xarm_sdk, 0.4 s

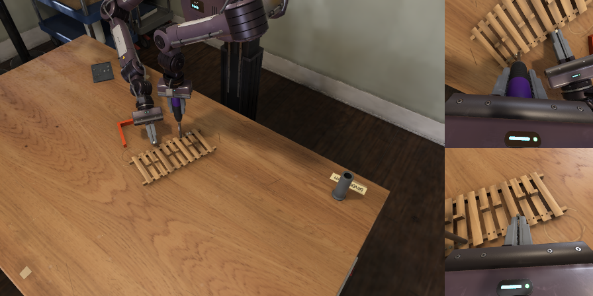R 473 9 47, 46 66 -59, 82 -57 0, 2. L 377 58 164, 0 0 -100, 51 -86 0, 31. Base. Camera 994 727 964, -53 -40 -75, -61 79 1
right.set_servo_cartesian([472.7, 9.2, 46.9, 179.7, -53.9, 55.7])
right.set_gripper_position(13)
left.set_servo_cartesian([377.2, 58.5, 164.2, 179.9, -0.1, 30.3])
left.set_gripper_position(240)
base.move(0.0, 0.0, 0.0)

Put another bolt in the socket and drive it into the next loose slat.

right.set_servo_cartesian([476.4, 16.5, 32.6, 180.1, -55.0, 55.4])
right.set_gripper_position(0)
left.set_servo_cartesian([377.2, 58.8, 161.0, 179.9, -0.3, 30.3])
left.set_gripper_position(0)
base.move(0.0, 0.2, 0.0)
